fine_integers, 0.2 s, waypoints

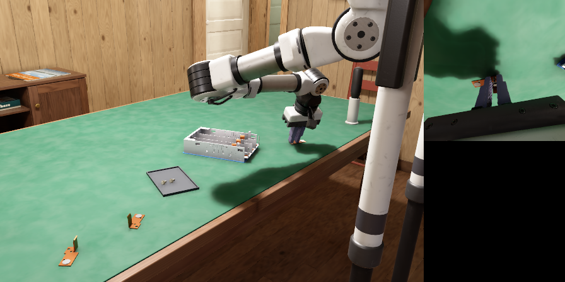R 537 -289 781, 34 -19 -92, 51 86 1, 11. Base. Camera -82 785 1224, 63 -69 -35, -74 -68 0
53713,-28933,78116,7254,26524,-1353,1067,0,0,0

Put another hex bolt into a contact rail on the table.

53481,-28870,77965,6985,25590,-1707,14,1,-11,0
